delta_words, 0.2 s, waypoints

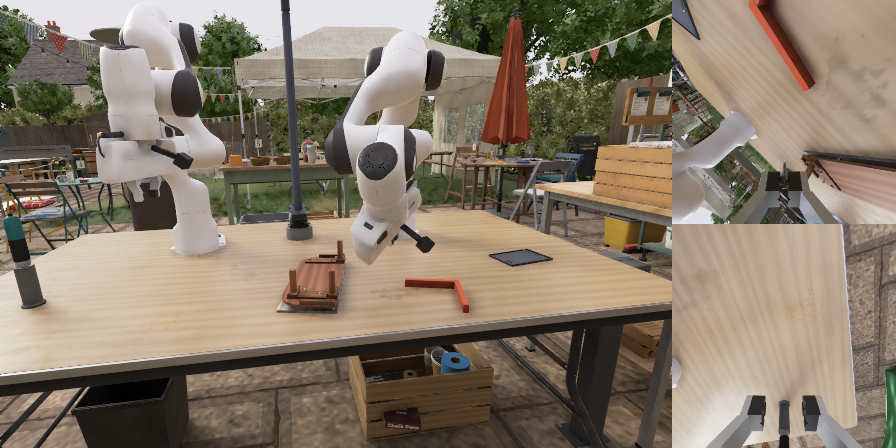R -401 110 731, 0 100 0, -14 0 -99, 30. L 126 243 797, 20 71 68, -66 61 -44, 6. Camera 380, -1 25 97, 100 3 0

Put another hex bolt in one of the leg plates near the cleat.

R right 0 L left 44 near 23 cw 12 tipleft 11 close 6
